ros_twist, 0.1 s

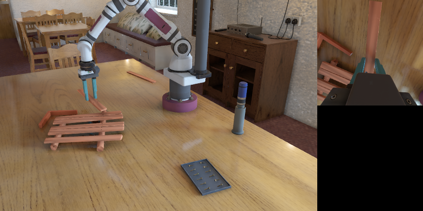R 390 -159 68, 1 -2 -100, -99 -11 0, 29. Camera 664 1038 550, -43 -81 -41, -88 47 -1

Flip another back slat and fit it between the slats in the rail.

twist: {linear: {x: 0.062, y: 0.191, z: 0.011}, angular: {x: 0.03, y: 0.05, z: 1.34}}
gripper: {position: 0.019}
